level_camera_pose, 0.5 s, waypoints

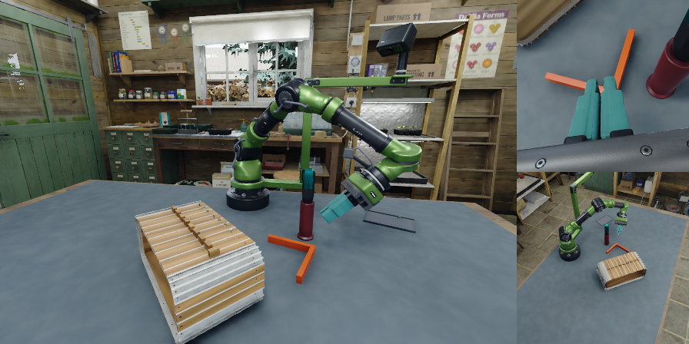R 171 254 537, -75 67 2, 2 0 100, 6. Camera 366, 0 26 97, 100 0 0
R543563384425567502502500600006

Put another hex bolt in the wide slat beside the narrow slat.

R507555362407533486485500599000
